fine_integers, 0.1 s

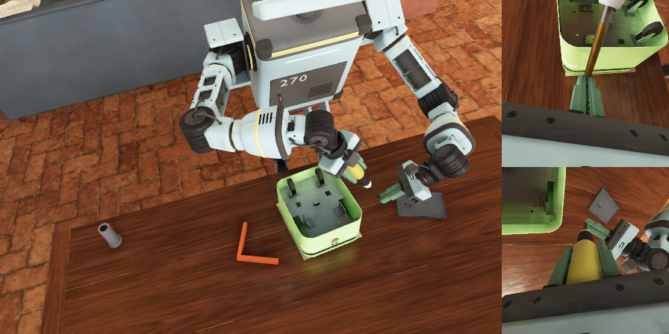R 526 -5 1044, 9 49 -87, -52 77 38, 36. L 543 86 903, -13 -73 -67, -98 17 0, 2. Base. Camera 1095 -323 1862, -64 5 -77, 23 97 -13
52619,-547,104447,-7334,27455,6791,3566,54266,8565,90330,15509,-18510,6889,168,0,0,0

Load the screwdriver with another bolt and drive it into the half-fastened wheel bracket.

52586,-435,104371,-7328,27428,6802,2565,54247,8348,90923,15438,-18480,6952,0,-2,-15,0
